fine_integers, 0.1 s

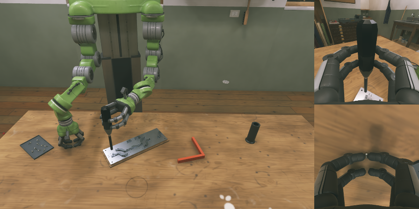R 500 -304 -1, -4 0 -100, 13 -99 0, 4, tips 18 -10 131, 18 10 131, -18 10 130, -18 -10 131. L 638 -111 222, 70 -70 -12, -71 -71 0, 27, tips 18 21 146, 18 -22 146, -18 -22 146, -18 21 146. Base. Camera 1292 -64 717, -81 20 -55, 23 97 1
49980,-30431,-148,31324,2057,-693,388,1833,-993,13085,1842,996,13093,-1842,1038,13045,-1842,-972,13084,63772,-11095,22215,18800,-7801,16674,2683,1820,2078,14589,1842,-2204,14592,-1842,-2188,14553,-1842,2106,14579,0,0,0

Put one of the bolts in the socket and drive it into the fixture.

49967,-30494,-311,31329,2056,-756,21,1833,-593,13085,1842,496,13093,-1842,538,13045,-1842,-472,13084,63770,-11112,22290,18796,-7803,16680,1239,1829,-830,13185,1942,2177,11996,-1742,2101,12054,-1742,-2094,12179,2,1,0
